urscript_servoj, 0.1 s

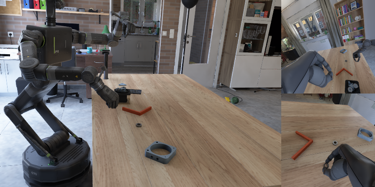R joints 63 45 -56 68 77 -56 26, 627 -284 82, -10 43 -90, 99 -5 -13, 6, tips 15 31 124, 16 60 126, 7 44 67, -10 41 59, -21 40 54. L joints 84 48 -44 100 92 -68 20, 516 139 426, 9 -48 -87, -79 50 -36, 0, tips 17 -37 120, 18 -50 120, 6 -43 71, -10 -40 64, -21 -39 58. Torso joints 265. Base. Camera 1132 -1343 536, -30 90 -31, 94 33 5
servoj([1.0910, 0.7800, -0.9723, 1.1792, 1.3429, -0.9755, 0.4467]) # right
rq_move(240) # right
set_thumb([0.015, 0.031, 0.124]) # right
set_index([0.016, 0.060, 0.126]) # right
set_middle([0.007, 0.044, 0.067]) # right
set_ring([-0.010, 0.041, 0.059]) # right
set_little([-0.021, 0.040, 0.054]) # right
servoj([1.4744, 0.8419, -0.7638, 1.7456, 1.6029, -1.1941, 0.3572]) # left
rq_move(255) # left
set_thumb([0.017, -0.037, 0.120]) # left
set_index([0.018, -0.050, 0.120]) # left
set_middle([0.006, -0.043, 0.071]) # left
set_ring([-0.010, -0.040, 0.064]) # left
set_little([-0.021, -0.039, 0.058]) # left
set_torso([0.265])
set_base([0.000, 0.000, 0.0000])

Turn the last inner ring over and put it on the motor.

servoj([1.0529, 0.7809, -0.9071, 1.1741, 1.4769, -0.9925, 0.4537]) # right
rq_move(255) # right
set_thumb([0.016, 0.037, 0.122]) # right
set_index([0.016, 0.055, 0.124]) # right
set_middle([0.006, 0.044, 0.067]) # right
set_ring([-0.011, 0.042, 0.059]) # right
servoj([1.3481, 0.7781, -0.7240, 1.7520, 1.6125, -1.0102, 0.2927]) # left
rq_move(221) # left
set_thumb([0.015, -0.025, 0.125]) # left
set_index([0.015, -0.068, 0.126]) # left
set_middle([0.006, -0.043, 0.074]) # left
set_ring([-0.010, -0.040, 0.066]) # left
set_little([-0.021, -0.039, 0.059]) # left
